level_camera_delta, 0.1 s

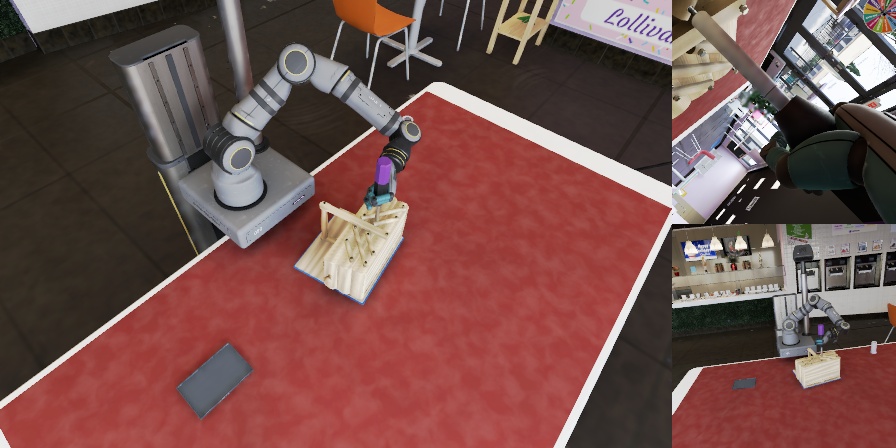R 68 684 603, -88 12 -46, 47 8 -88, 0, tips 31 55 86, 16 29 61, 5 28 60. Base. Camera 946, 1 79 61, 100 -1 0

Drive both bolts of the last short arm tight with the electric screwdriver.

R500503500500500501500t498507495i502508482m500509486 B500500500
